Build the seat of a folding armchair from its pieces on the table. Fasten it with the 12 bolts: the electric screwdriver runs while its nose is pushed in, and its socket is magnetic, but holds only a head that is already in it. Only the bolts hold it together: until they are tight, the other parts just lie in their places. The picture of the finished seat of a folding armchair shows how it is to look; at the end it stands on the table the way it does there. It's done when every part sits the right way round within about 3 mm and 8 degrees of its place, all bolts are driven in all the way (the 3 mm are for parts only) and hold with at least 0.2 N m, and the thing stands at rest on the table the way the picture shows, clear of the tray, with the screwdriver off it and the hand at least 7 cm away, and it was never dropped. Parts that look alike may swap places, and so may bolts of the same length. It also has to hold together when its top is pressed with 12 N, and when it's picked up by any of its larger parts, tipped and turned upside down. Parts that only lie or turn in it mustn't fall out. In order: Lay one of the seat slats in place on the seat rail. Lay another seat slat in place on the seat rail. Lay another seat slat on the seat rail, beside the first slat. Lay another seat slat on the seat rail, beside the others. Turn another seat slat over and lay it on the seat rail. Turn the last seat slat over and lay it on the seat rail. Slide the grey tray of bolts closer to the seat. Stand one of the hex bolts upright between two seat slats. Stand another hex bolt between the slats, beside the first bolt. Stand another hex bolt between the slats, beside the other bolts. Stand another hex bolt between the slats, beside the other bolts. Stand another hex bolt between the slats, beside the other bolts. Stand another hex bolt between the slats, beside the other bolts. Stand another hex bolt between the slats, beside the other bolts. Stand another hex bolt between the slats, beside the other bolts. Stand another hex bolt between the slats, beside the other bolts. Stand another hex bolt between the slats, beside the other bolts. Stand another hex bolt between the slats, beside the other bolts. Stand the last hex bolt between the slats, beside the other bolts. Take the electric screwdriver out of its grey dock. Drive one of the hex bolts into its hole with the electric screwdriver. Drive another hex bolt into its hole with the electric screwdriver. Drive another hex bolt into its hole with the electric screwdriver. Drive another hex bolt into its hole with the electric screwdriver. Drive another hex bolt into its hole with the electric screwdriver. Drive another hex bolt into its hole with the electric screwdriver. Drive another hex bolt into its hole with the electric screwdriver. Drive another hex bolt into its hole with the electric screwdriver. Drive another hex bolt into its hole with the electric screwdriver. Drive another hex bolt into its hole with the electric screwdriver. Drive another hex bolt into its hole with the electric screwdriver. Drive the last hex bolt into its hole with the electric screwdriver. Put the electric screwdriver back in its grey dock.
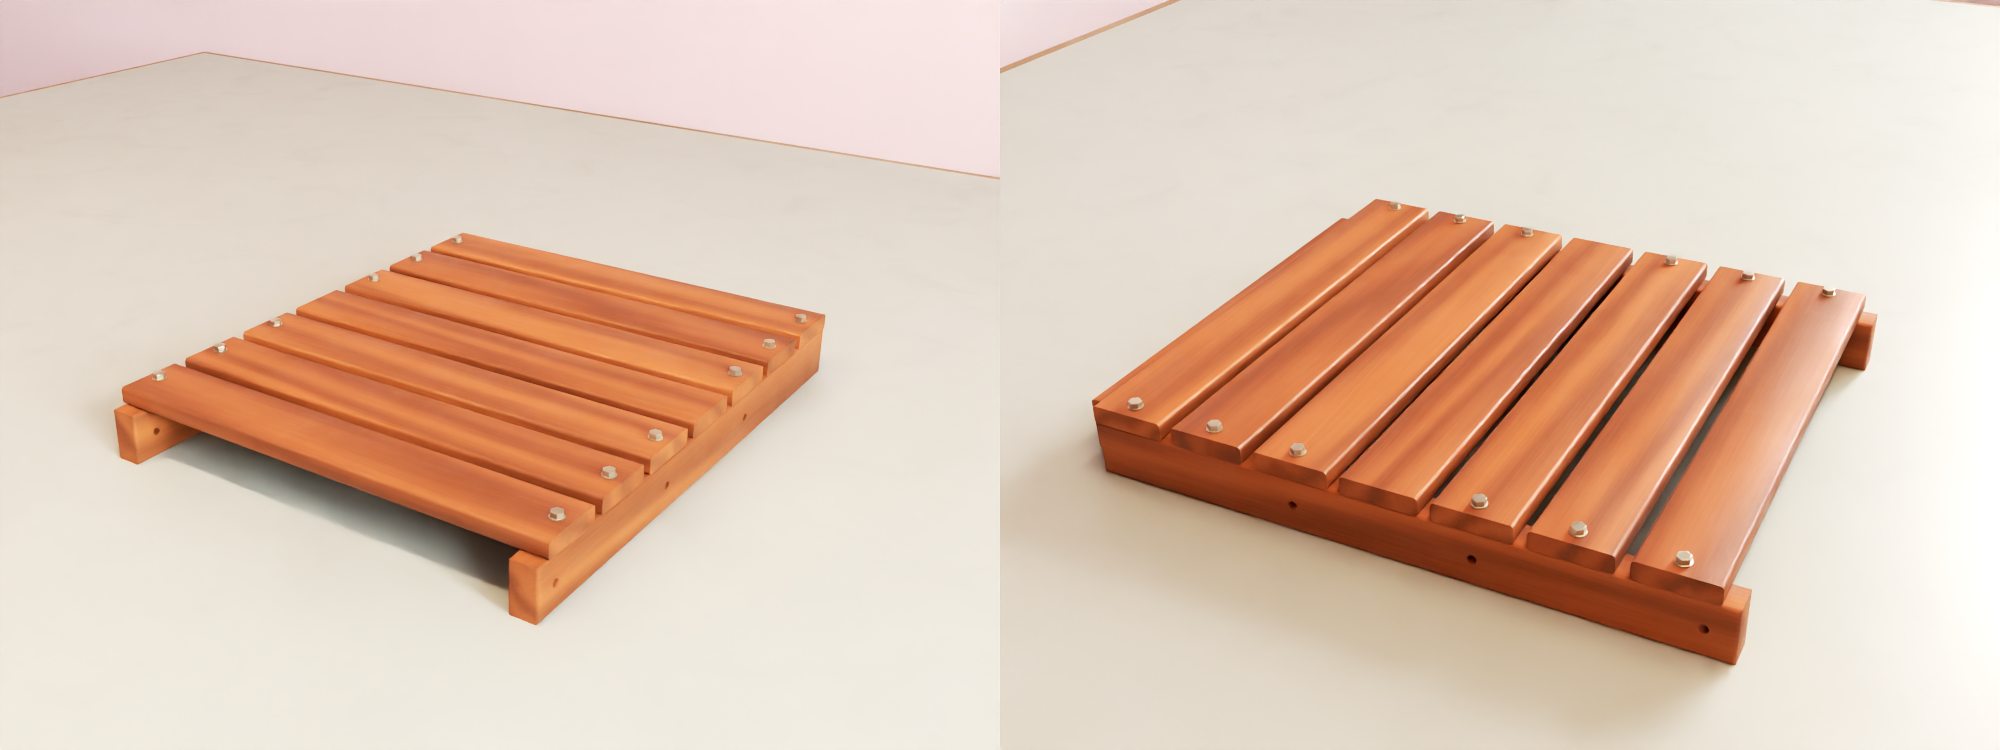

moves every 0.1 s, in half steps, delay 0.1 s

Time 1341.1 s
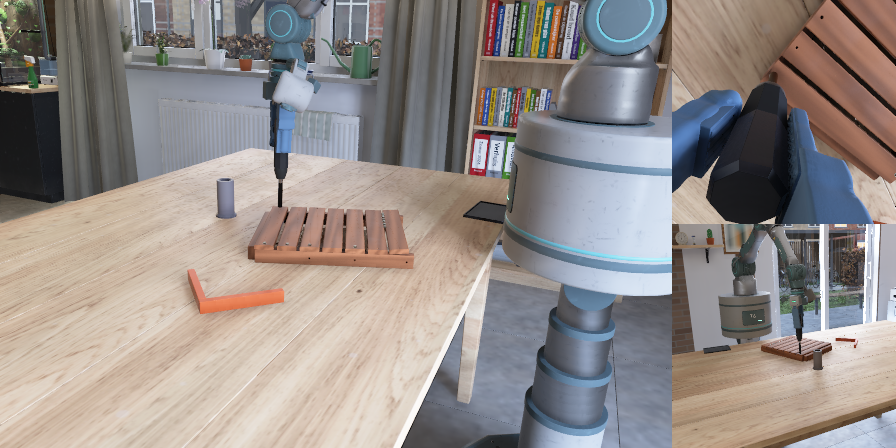C518 R472559549496600498536500407029e540429528

hold
hold
hold
hold
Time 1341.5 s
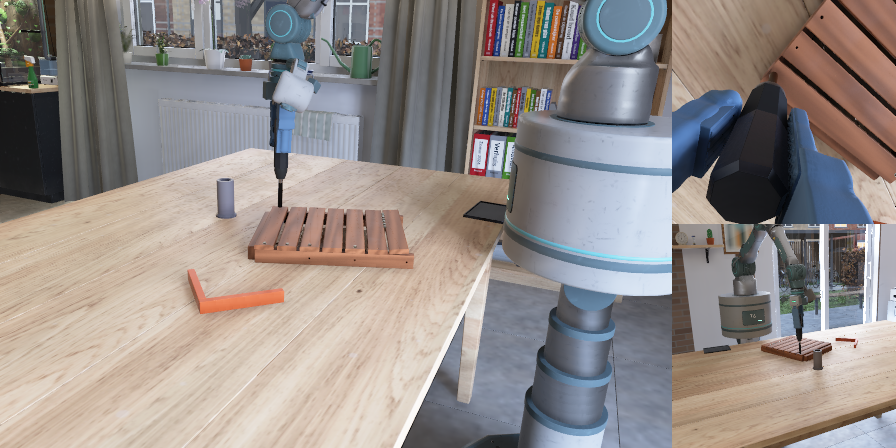C518 R472559549496600498536500407029e540429528

hold
hold
hold
hold
R504506501
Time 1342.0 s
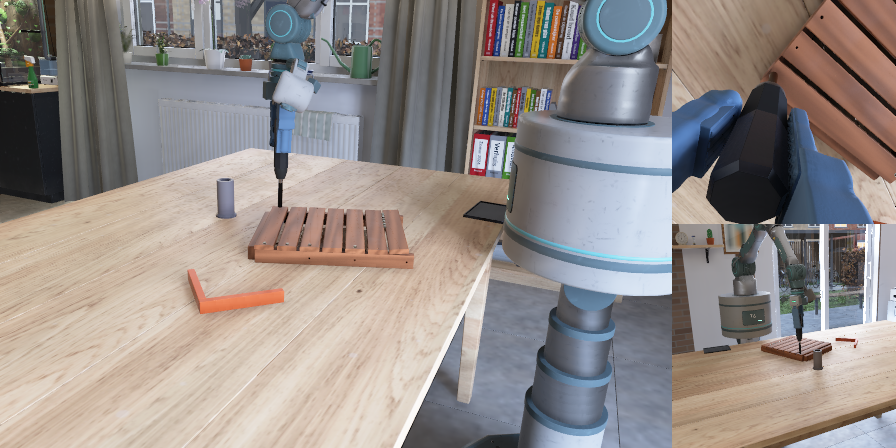C518 R472559549496600498536500407029e540429528

R504500501
R502494507496500501500
R502494515487500501500
R503498528477500500500
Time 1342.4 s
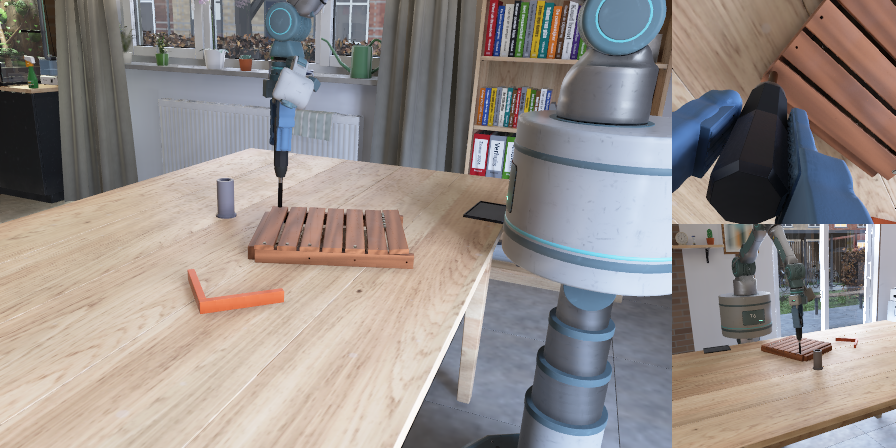C518 R472558550496600493537495407029e540429531

R502500538469500500500
R503502542467500499500
R503504542469502500500
R503506542471502500500
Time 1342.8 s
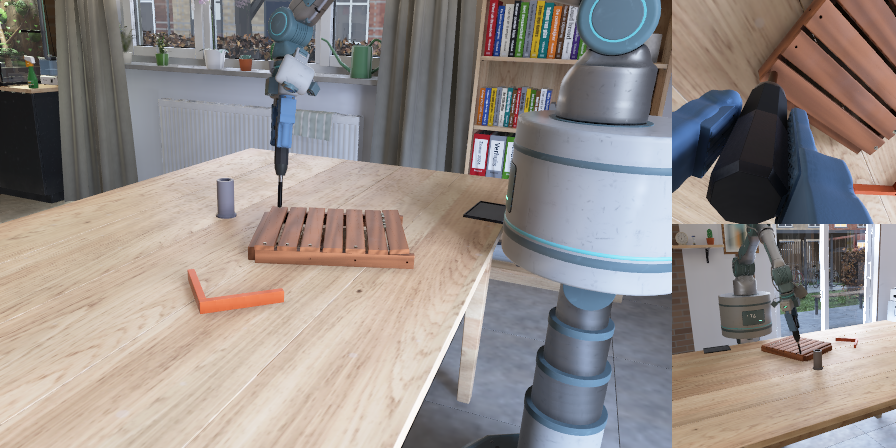C518 R471559559496594466537470412029e540439545

R503508542471500500500
R504502532479500500500
R502494515487500501500
R497482503
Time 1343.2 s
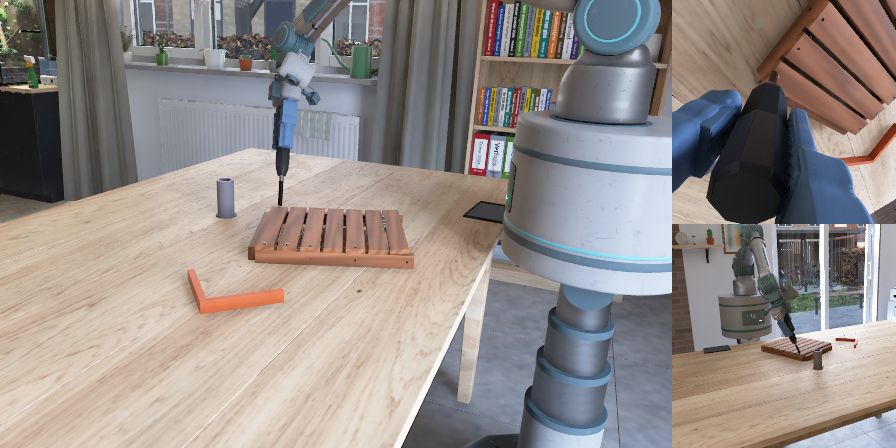C518 R471560566496587450537455419029e540449554

R494476500
R494480500
R498490499
hold
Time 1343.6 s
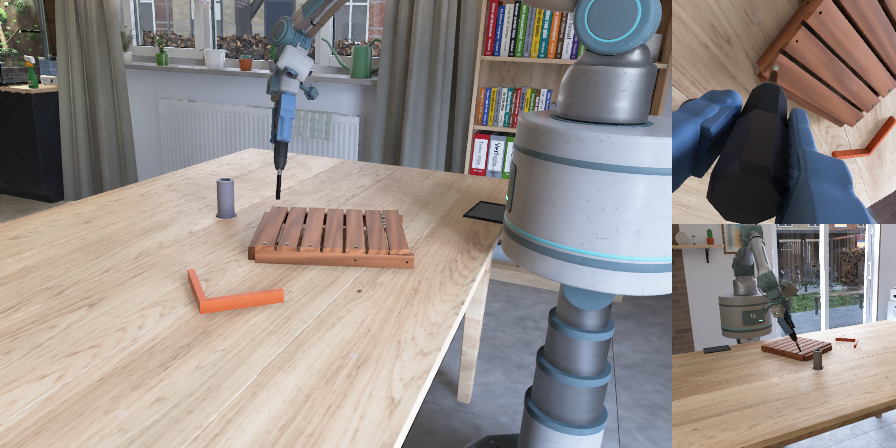C518 R470557566496587450537455419029e540449554

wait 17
R502494499
R506492493
R514488485504502499500
R531486471509504498500
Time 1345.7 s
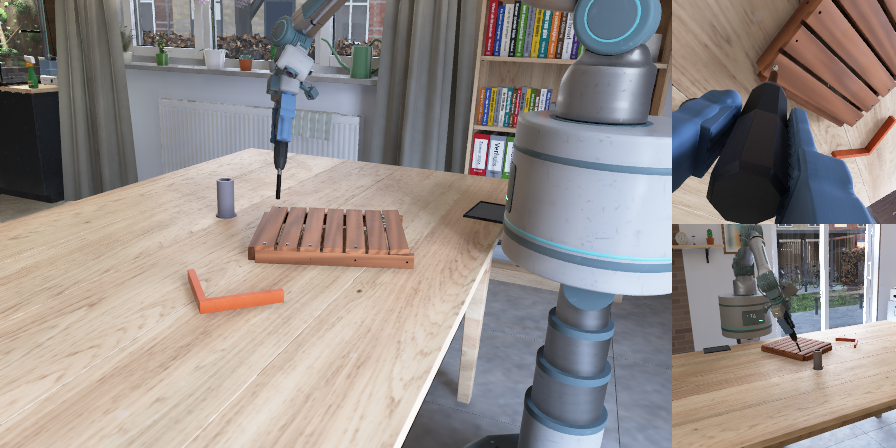C518 R471556566496587450537455419029e540446553

R545484456513504499500
R561488444515504498500
R572488441518506497500
R578488434519506497500
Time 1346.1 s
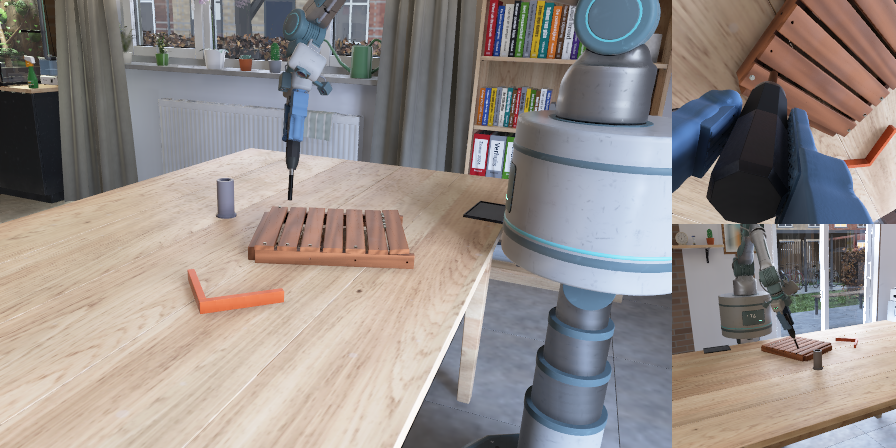C518 R481555556495591460533464413029e547429544

R581488431519508497500
R582488429520508495500
R581488433520506495500
R583492432519506497500
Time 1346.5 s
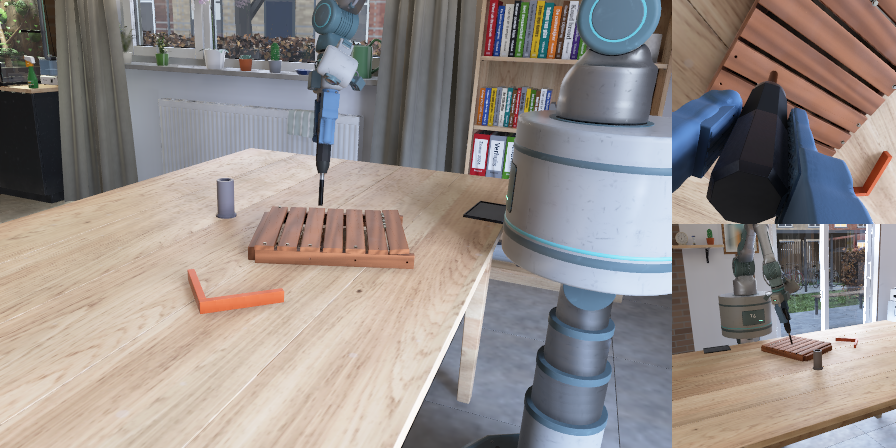C518 R499553541495597475526478406029e555413531

R584494428519508499500
R580490429519508499500
R574488435517506498500
R562492447515506498500
